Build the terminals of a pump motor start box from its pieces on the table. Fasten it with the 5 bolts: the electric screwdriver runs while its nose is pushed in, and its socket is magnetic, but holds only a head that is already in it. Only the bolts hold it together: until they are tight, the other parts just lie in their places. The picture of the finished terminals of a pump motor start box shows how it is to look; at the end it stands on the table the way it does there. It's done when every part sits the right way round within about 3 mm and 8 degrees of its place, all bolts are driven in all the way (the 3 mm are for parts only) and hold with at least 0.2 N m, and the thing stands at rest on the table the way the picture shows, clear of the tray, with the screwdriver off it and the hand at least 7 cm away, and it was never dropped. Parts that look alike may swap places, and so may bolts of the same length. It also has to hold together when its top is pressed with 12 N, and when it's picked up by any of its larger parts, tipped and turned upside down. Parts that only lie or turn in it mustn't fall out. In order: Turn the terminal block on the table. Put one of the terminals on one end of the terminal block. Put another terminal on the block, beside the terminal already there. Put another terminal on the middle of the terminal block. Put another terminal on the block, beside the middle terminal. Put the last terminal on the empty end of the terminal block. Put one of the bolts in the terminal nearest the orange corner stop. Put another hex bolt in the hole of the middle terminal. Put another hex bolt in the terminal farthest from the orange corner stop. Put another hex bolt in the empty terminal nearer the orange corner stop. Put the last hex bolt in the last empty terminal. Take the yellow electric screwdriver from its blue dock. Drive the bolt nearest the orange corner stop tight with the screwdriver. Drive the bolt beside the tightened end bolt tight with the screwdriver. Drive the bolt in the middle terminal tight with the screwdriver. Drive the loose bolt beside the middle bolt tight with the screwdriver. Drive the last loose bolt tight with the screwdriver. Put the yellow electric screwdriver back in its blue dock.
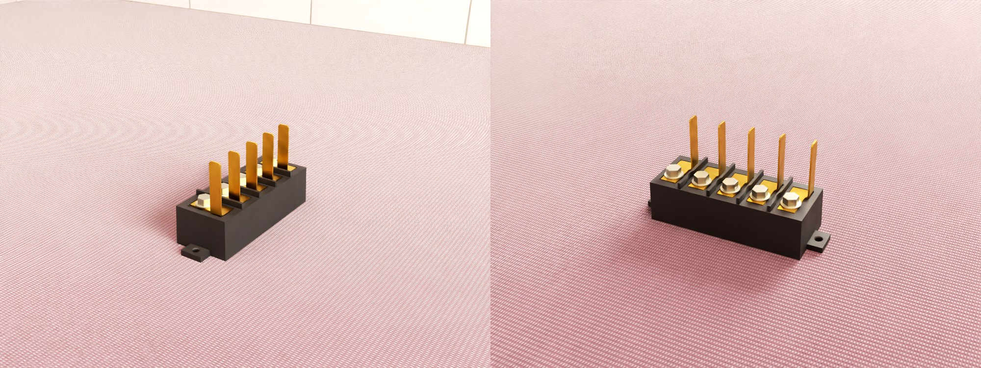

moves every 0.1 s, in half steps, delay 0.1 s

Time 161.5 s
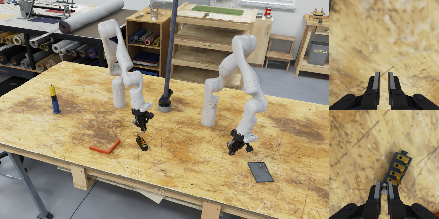C532 R475746586515599495447504415008e426616637 L602754542483598506410487458011e604616586

R489506511495426514500 L595520476491522487500
R491508511497426514500 L595518476493520487500
R489510511499426514500 L593518475493520487500
R491510511499430512500 L589520477493520487500
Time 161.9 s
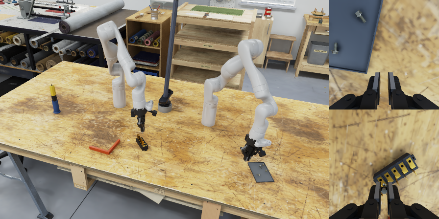C532 R473748589507600497500497400008e424618634 L622758536492600503404493473011e611621583

R491514509501436510500 L582518480495518487500
R491524505501452508500 L558512486497514492500
R496530502501470506500 L535506490497508494500
R500536504502486504500 L513504495
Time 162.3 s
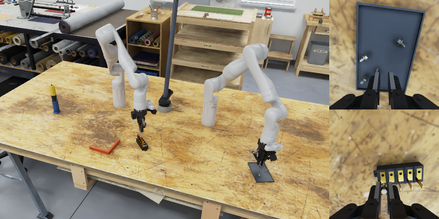C532 R471751590501600499541499409008e424622629 L637761533499600500401499485011e615624581

R502534502 L504502498
R500526502
R500514500
R500504500
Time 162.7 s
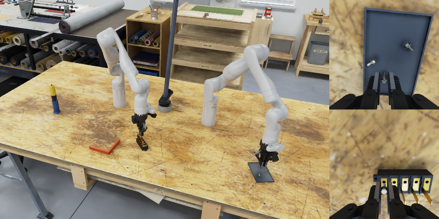C532 R471758591500600500544500410008e425624626 L638762532500600500401500486011e615624581

hold
hold
hold
R500500500
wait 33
L500502500
R500502500500498500500 L500504500
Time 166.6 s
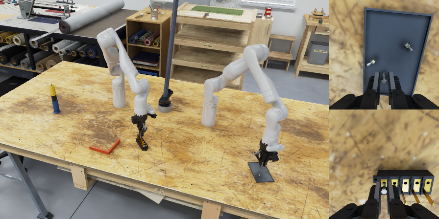C532 R471758591500600500544500410008e425625626 L638762532500600500401500486011e615624581

R500504500 L500512502
R500506500 L500522502
R498508500 L500526504
R500508502500500500506 L502522502
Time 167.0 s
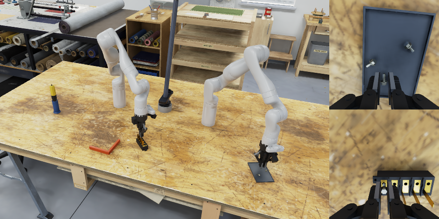C532 R471759591500600500545500411008e426625626 L638765533500600500401500486011e616626580

R500506502 L502514502
L502508500
R500502500 L500504500
hold
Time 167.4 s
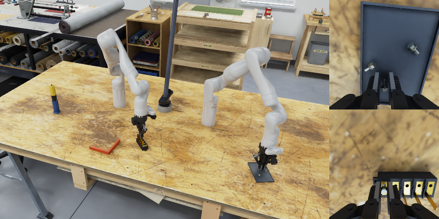C532 R471760591500600500545500411008e426625625 L638768533500600500401500486011e617627579

hold
L500500500500500500489
hold
hold
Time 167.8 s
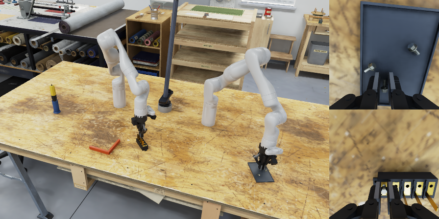C532 R471760591500600500545500411008e426626625 L638768533500600500401500486010e617627579

hold
hold
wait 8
R500502500
R498504500
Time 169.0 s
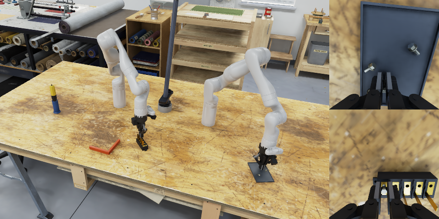C532 R471760591500600500545500411008e426625625 L638768533500600500401500486004e617627579

R498508500
R500508498
hold
R500500500500500500514
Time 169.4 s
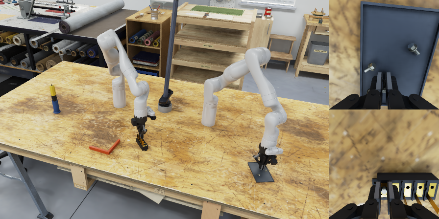C532 R471761591500600500545500411008e426626625 L638768533500600500401500486004e617627579

R500500500500500500505
hold
hold
hold
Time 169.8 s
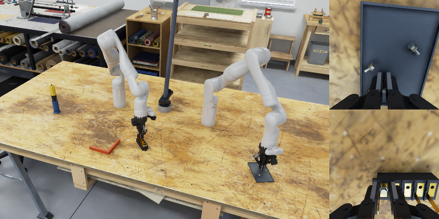C532 R471761591500600500545500411013e426626625 L638768533500600500401500486004e617627579

hold
L500498500
R500496500 L498496500
R500490500 L498490500
R500480500 L498478500
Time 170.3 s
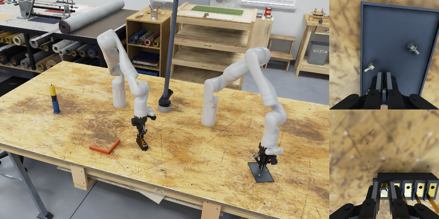C532 R471761591500600500545500411013e426626625 L638767533500600500401500486004e617627579

R500470500 L492466501502498500500
R500458500500502500500 L475460505502494504500
R500454500500506500500 L454464513503492506500
R502456498498518498500 L432472519503486508500
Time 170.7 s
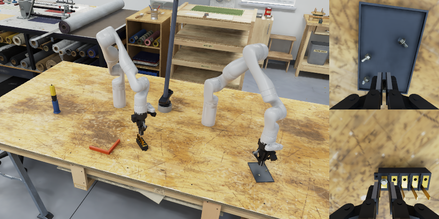C532 R471752591500600499543500410013e424622629 L633760535498600501402498482004e613622583

R503466494499534494500 L413482523505482511500
R503474492499554492500 L405490528507480513500
R505482490501568490505 L403488526507478513500
R509484493501572486500 L399488526509478513500
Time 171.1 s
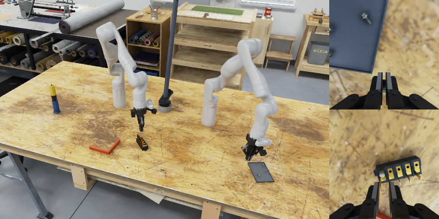C532 R472746589505600498508497400013e424617635 L614757540489599504406491467004e606617586

R505484490501574486500 L399486524507480513500
R505482490503576486500 L401488526509480513500
R507484491506576484497 L401486526509478513500
R507484491508578485500 L399484526509478513500
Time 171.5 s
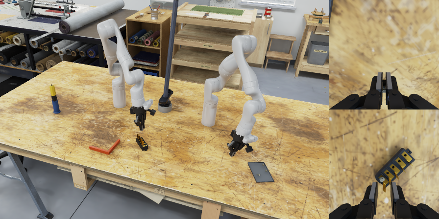C532 R473743587514599495454502411017e425614639 L592754545480598507413486452004e599614588

R507484491510578483500 L399482526509480511500
R507482489510576483500 L399482524511480511500
R505484488512576483500 L399486526513480513500
R507484491514576483500 L403486526511480513500
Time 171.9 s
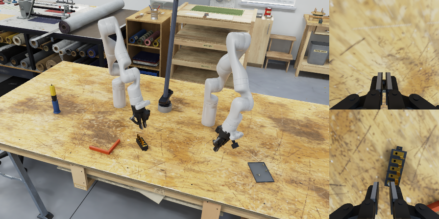C532 R474739585522597493414516452015e425612643 L571750551471595510423483438004e592612590

R507484491516576482500 L403486528511480511500
R505484488516574482500 L403484528511480511500
R505484490518574480500 L402484530513480511500
R507482491520574480500 L403484528513480511500
